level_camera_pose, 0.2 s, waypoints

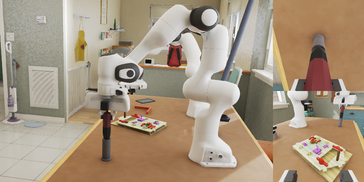R 3 402 1925, 18 9 -98, -98 0 -18, 60. L -117 381 1166, 0 100 2, 99 1 -17, 34. Camera 590, 1 22 98, 100 -4 0
R501601731518509402402500482060 L471595541500600502599501483034

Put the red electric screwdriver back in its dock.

L471595541500600502599501483052
